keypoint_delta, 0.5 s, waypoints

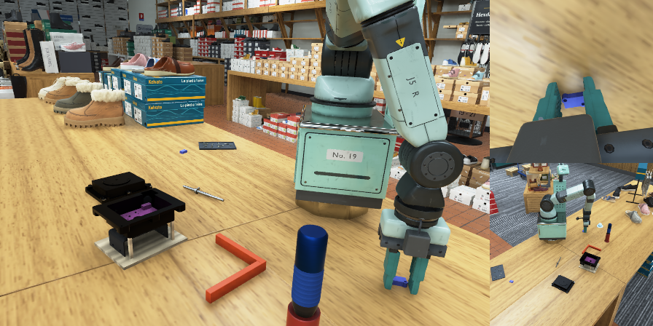R 283 372 492, 0 100 0, -96 0 26, 30. Camera 389, 1 32 95, 100 -4 0

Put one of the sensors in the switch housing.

R500498500494500502505500499
